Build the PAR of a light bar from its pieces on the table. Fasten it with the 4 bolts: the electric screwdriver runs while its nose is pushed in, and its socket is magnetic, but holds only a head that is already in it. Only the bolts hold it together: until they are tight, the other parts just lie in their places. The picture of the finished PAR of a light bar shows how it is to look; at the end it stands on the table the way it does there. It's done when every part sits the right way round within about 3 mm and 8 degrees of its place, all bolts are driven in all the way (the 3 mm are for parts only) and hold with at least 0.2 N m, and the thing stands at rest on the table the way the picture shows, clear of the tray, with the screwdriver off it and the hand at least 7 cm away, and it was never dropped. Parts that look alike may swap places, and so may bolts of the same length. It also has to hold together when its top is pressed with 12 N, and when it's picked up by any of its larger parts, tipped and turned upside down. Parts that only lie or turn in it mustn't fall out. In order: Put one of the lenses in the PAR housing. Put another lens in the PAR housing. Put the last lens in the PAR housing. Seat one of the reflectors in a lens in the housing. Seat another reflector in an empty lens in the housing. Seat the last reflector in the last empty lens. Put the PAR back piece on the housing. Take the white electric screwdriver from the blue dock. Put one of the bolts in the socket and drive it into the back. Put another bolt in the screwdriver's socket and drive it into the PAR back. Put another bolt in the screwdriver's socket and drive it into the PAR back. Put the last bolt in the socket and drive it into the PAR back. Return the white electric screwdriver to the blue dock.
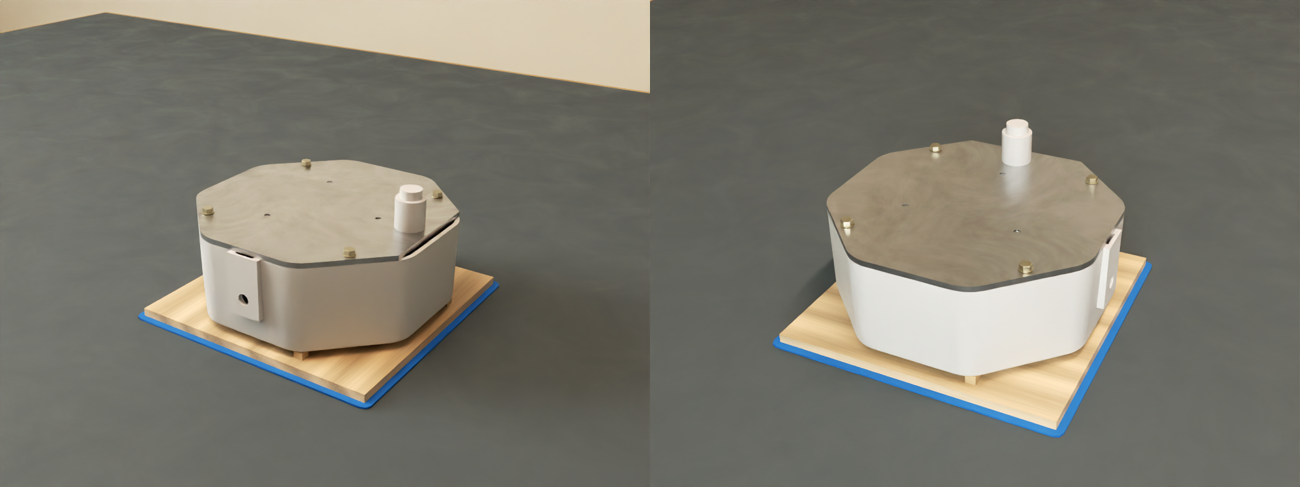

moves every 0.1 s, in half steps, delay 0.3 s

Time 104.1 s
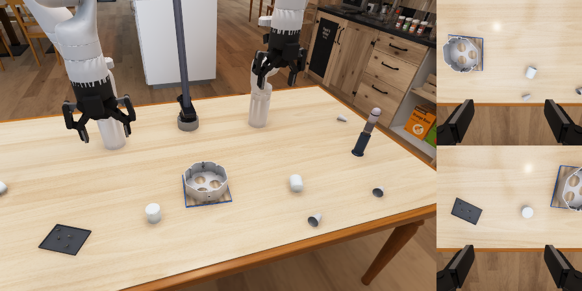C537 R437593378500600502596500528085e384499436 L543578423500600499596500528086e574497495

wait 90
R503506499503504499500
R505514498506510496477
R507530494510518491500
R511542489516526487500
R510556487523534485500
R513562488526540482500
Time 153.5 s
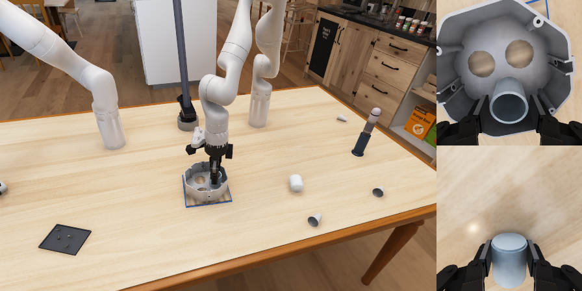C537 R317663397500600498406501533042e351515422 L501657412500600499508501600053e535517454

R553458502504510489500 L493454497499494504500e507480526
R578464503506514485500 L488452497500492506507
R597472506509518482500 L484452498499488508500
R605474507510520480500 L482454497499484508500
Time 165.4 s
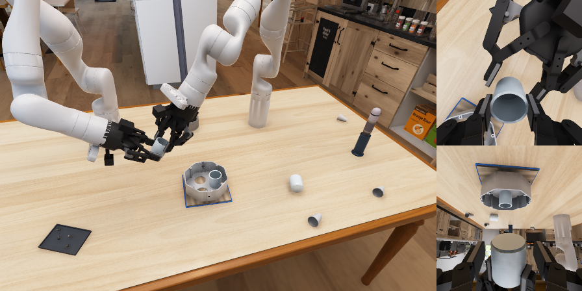C537 R458620403579557523472500596062e389506420 L462615403449585484435474571043e544505470

R465478495 L558554495517482464500
R476482495 L566570491518478455500
R486490497 L565576493516478455500
R494496498 L562580494513478456500
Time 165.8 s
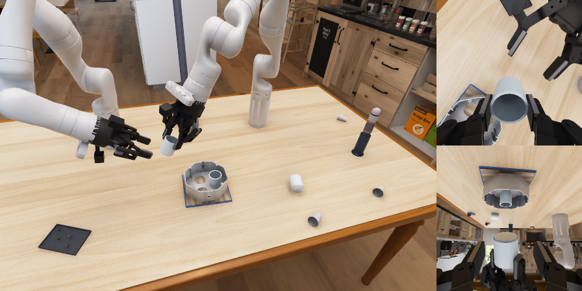C537 R451617402579557523472500596062e386505423 L470615404459590487429477566043e541504472

R498500499 L557580497509480461500e419542472
L544578498506484468500
L530574501503490475500
L516572502501494486500
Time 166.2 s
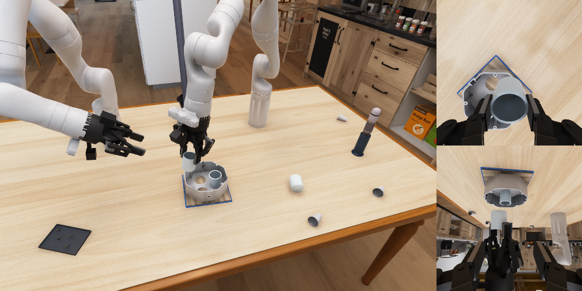C537 R448614401579557523472500596062e385504425 L483630402488599494415493552043e528510466

L507564503
L503552503
L500538500
L500526500
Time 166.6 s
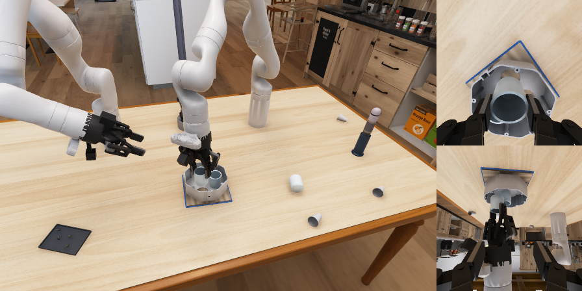C537 R448614401579557523472500596062e385504425 L490646402506600497411507545043e516518461

L500514500
L500506500
hold
hold
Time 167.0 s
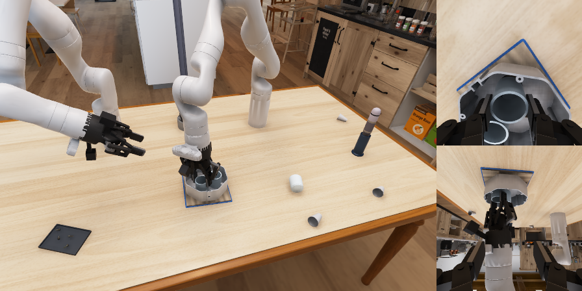C537 R448614401579557523472500596062e385504425 L491655402507600497411507545043e513521458

L500498500
hold
hold
hold
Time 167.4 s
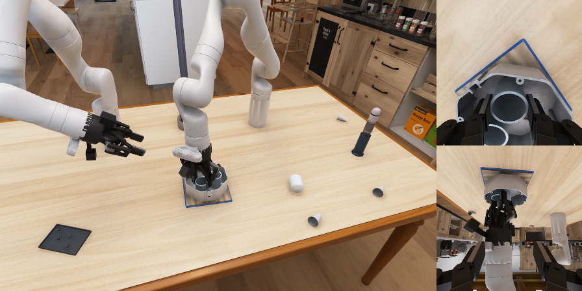C537 R448614401579557523472500596062e385504425 L491655402507600497411507545043e513522457

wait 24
L500502500
L501506498
L501508498
L500506500
L497502501
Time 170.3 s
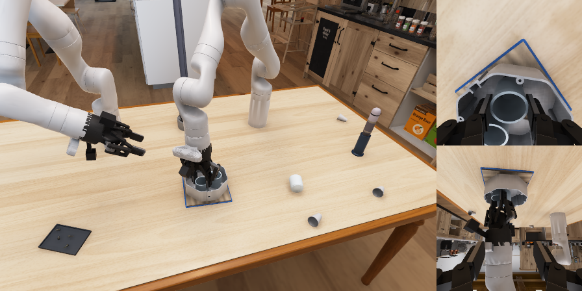C537 R448614401579557523472500596062e385504425 L491655402507600497411507545043e513522457

L496502500
L496502500501500503500
L496502500502500505500
L498504499502500507500
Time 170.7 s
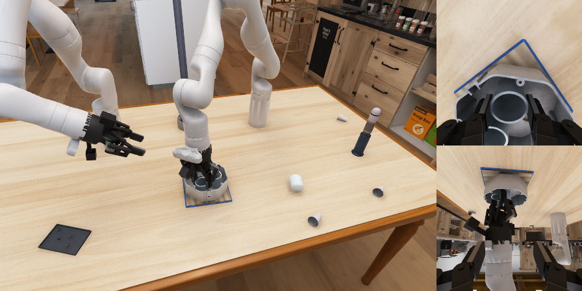C537 R448614401579557523472500596062e385504425 L491656402507600497411507545043e513522457

L500504500503500508500
L500504500503500508500
L501504498502500505500
L500504500
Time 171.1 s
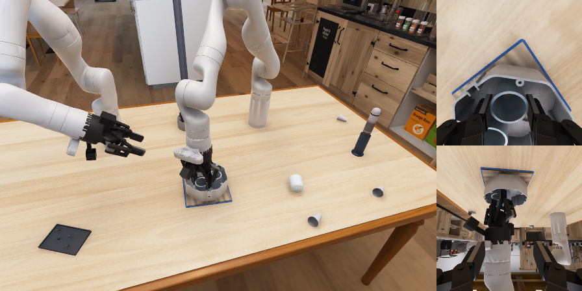C537 R448614401579557523472500596062e385504425 L491656402504600498411504545043e515522456

L500504500
hold
hold
hold
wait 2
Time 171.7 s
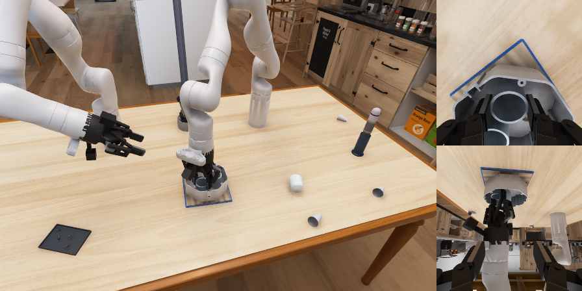C537 R448614401579557523472500596062e385504425 L491657402501600500411501545043e518522454

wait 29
L500504500500500500514
L500504500500500500510
hold
hold
hold
L500490500
L501480503
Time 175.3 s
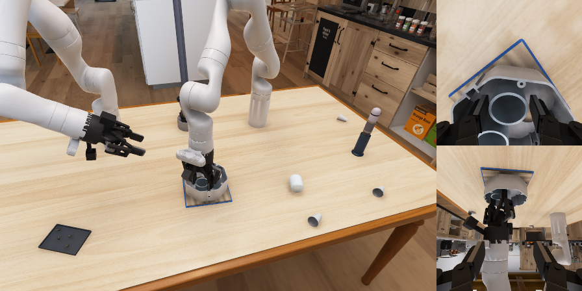C537 R448614401579557523472500596062e385504425 L491657402501600500411500545053e517522454

L504466500
L511456500500498500500
L529452498500496500500
L548458499500492500509
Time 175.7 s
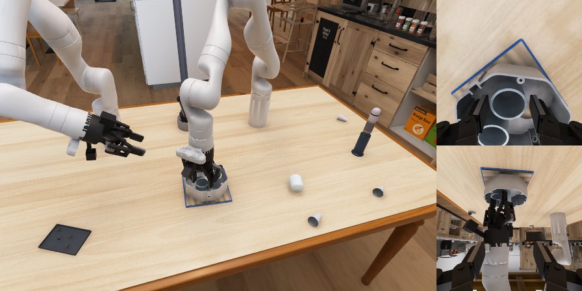C537 R448614401579557523472500596062e385504425 L491655402501600500411501545053e518521455

L577474502502490501500
L594486503500488500500
L608496504500486500500
L609498506500486500500
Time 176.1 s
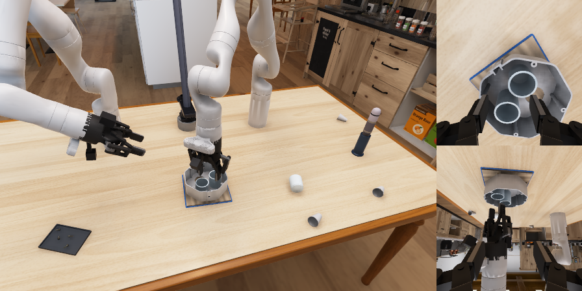C537 R448614401579557523472500596062e385504425 L499646402501600500409501541057e523516459

L613498508500484500500
L614496511500484500500
L615492513500484500500
L615488513500486500500
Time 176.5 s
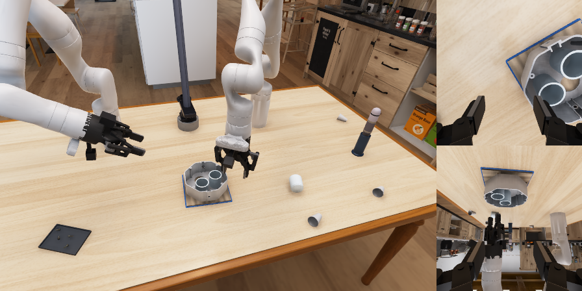C537 R448614401579557523472500596062e385504425 L521645403501600500405501532062e534511461

L615490513502486501500
L614494511500484500500
L609498506500484500500
L600500507500486500500
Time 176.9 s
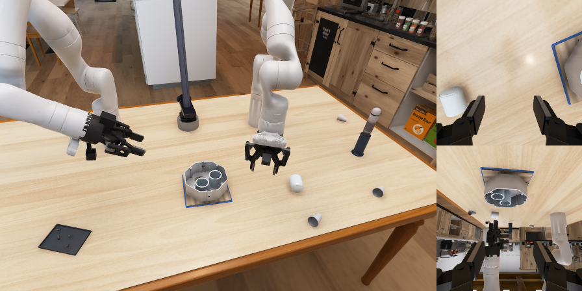C537 R448614401579557523472500596062e385504425 L545643406500600500402500522062e545508464

L584510505501490498500
L564522506501492498500
L539536505
L524542505500496500500
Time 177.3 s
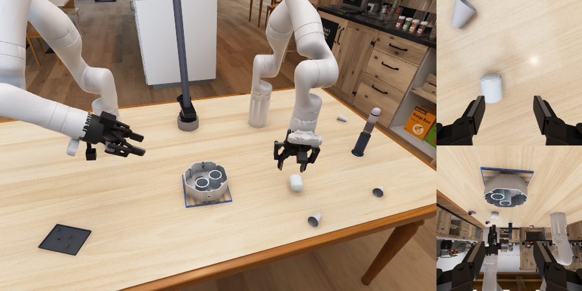C537 R448614401579557523472500596062e385504425 L567642408500600500401500511062e556507465

L506536502
L502524501
L498512499
hold
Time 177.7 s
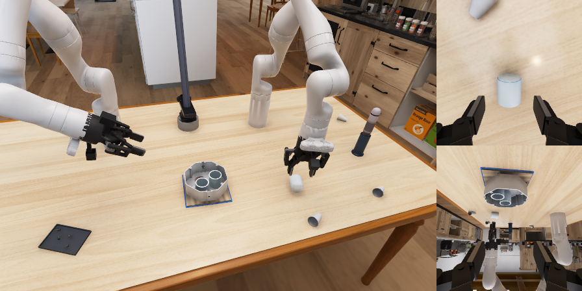C537 R448614401579557523472500596062e385504425 L574650409500600500400500508062e561510461

hold
hold
hold
hold
hold
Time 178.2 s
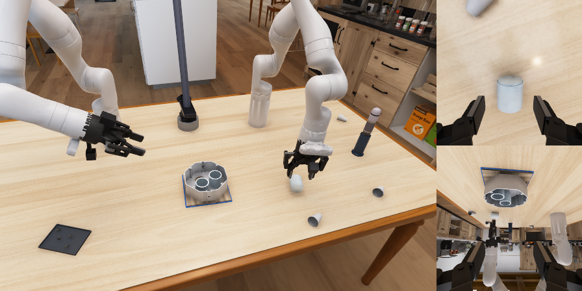C537 R448614401579557523472500596062e385504425 L574652409500600500400500508062e561511459

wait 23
L500504500e493502495
L500512500
L498524499
L498532499500502500500
L498536499
L498536499
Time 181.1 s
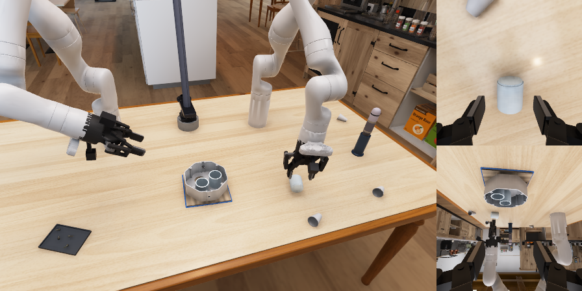C537 R448614401579557523472500596062e385504425 L574653408500600500400500508062e560512458

L498530499
L500520500
L502512501
hold
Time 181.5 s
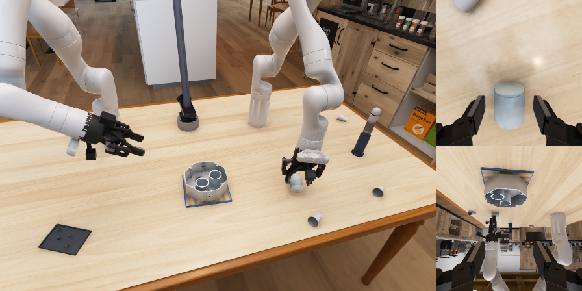C537 R448614401579557523472500596062e385504425 L574660408500600500400500509062e561515454

hold
L500500500500500500468
hold
hold
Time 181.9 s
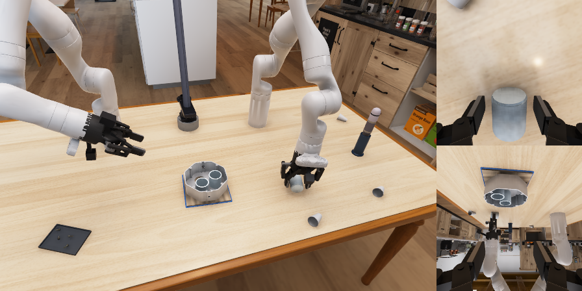C537 R448614401579557523472500596062e385504425 L574663408500600500400500509062e562517452

hold
hold
hold
hold
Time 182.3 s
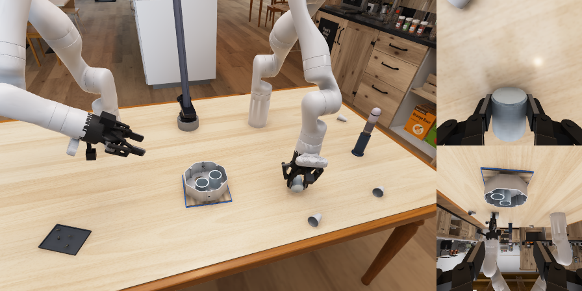C537 R448614401579557523472500596062e385504425 L574663408500600500400500509042e562517452

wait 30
R502498501498498499500 L500496500
R508498501494496500500 L497490501
R519496501483492500500 L496478499
R531492504473486498500 L494464500501496503500
R541490505464480499503 L488454497502488507500
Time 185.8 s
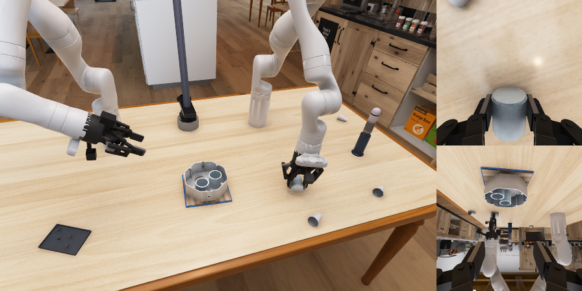C537 R448614401579557523471501596062e385504425 L574663408500600500400500509042e562517452

R551490507457476500500 L479454498503478514500
R555490509454474501500 L467460498506468522500
R555490509452472501496 L458466498509460527500
R554490506452470501500 L453468499512456529500
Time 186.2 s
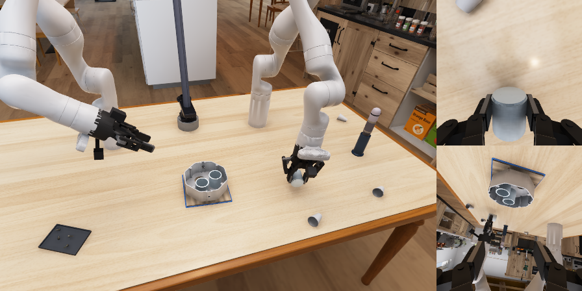C537 R455613402577561520460521589065e388502429 L572655408497600500400497503042e561513456

R553490508454470501500 L452470501514456529500
R554490510454470501500 L451470500516456530500
R554490515454468503500 L451470498519456529500
R555488513455468504500 L451470498522458530500
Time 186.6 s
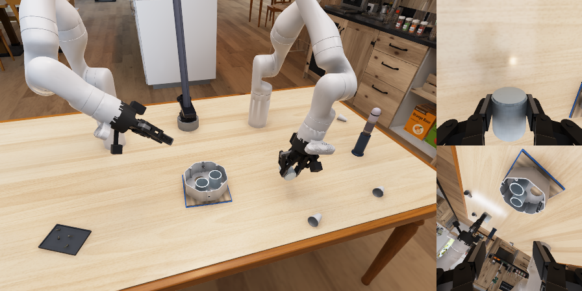C537 R466611403573567514443547567060e392498437 L563648408479598504405481474042e565512459

R556488509455468504500 L451470498525458529500
R556488509455466504500 L452470501526458527500
R556492511457464505500 L452470501528460528500
R555490507458466507500 L455468504530462527500
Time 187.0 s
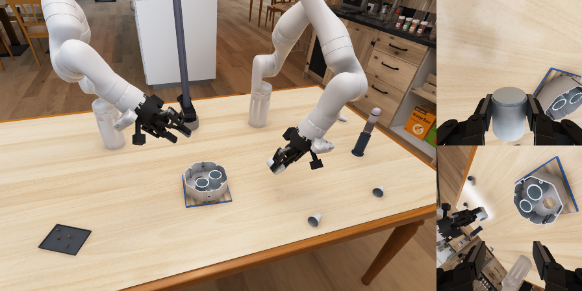C537 R477609405569572508430562534061e396496445 L553642408458591507424469443042e568513458

R555492507458466507500 L454468503532464528500
R555488507458464507500 L451468500535466527500
R553486508460464508500 L451470500537466527500
R554484510460462508500 L451470498537468525500
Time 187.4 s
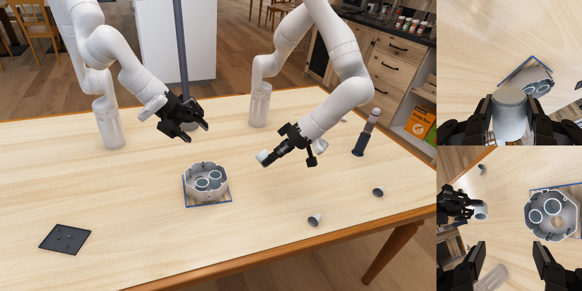C537 R489608407564577503423564496061e399495448 L543635409440579510450472418042e571515455

R554488511460462510500 L455472499535472525500
R553494508463464511500 L462476498531478521500
R553498508468468511500 L474484501522484515500
R549506506473472509500 L485490500512492509500
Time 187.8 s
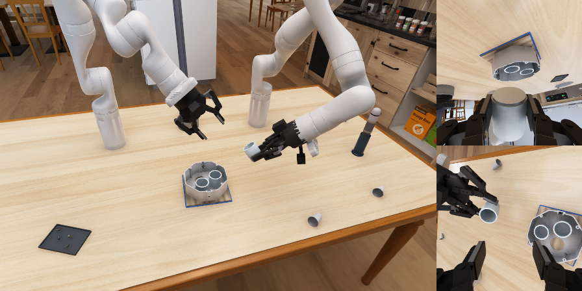C537 R500605408560580497427553457061e402495450 L533628409424564512475488404042e573519452

R545514505478478506500
R539526500485486505500
R535530503493492502500
R525532501
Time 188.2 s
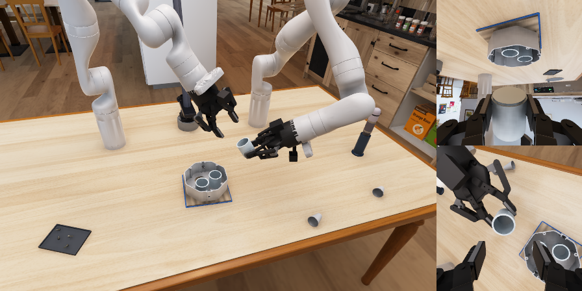C537 R511605409555583492437536431061e409496449 L527625409418555513485500401042e575522449

R515524500498500499500
R507514498
hold
hold
